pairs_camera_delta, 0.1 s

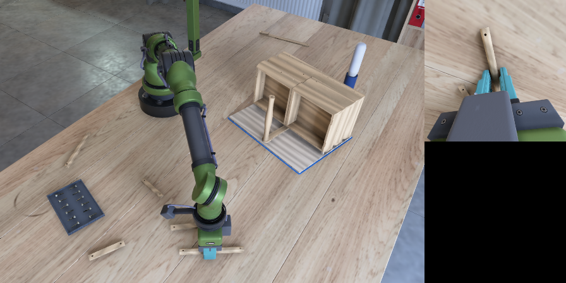R -7 250 838, -1 72 70, 4 69 -72, 20. Camera 1533, 1 -72 -69

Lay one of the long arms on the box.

position x=+0 y=+0 z=+0 grip=-2
